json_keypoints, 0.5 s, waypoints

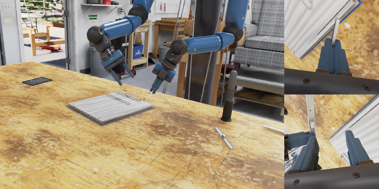R 519 -90 930, -29 51 -81, 56 -60 -58, 50. L 415 -8 872, 22 -38 -90, -33 84 -43, 3. Base. Camera 1425 594 1244, -79 -52 -32, -56 83 5
{"right": {"points": [553.8, -150.7, 1027.0, 499.3, -68.7, 950.0, 538.2, -110.4, 909.8]}, "left": {"points": [388.0, 37.0, 980.0, 410.8, 1.5, 867.0, 418.4, -18.1, 877.1]}, "base": [0.0, 0.0, 0.000]}

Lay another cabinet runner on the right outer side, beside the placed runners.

{"right": {"points": [545.2, -153.6, 1028.2, 490.4, -59.3, 967.1, 515.5, -102.2, 918.2]}, "left": {"points": [386.2, -2.7, 995.8, 424.3, -68.9, 902.7, 431.5, -81.5, 916.9]}}
